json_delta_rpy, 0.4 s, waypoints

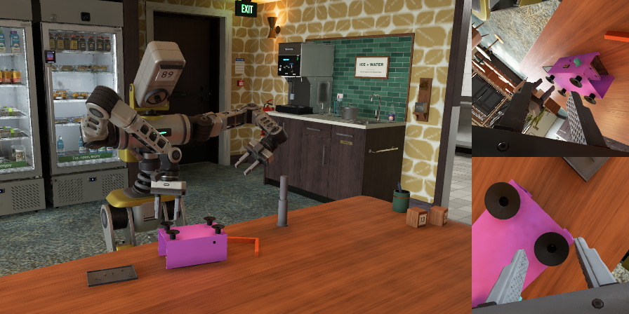R 352 -65 914, 18 -16 -97, -68 -73 -1, 56. L 266 293 1025, -3 -81 -58, 84 30 -45, 41. Base. Camera 1692 -629 1411, -83 52 -20, 53 85 2

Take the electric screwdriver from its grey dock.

{"right": {"position": {"x": -0.9, "y": 0.0, "z": 7.6}}, "left": {"position": {"x": -26.4, "y": 59.2, "z": -3.1}, "rotation": {"roll": 16.5, "pitch": -1.7, "yaw": -3.6}, "grip": 0.44}}
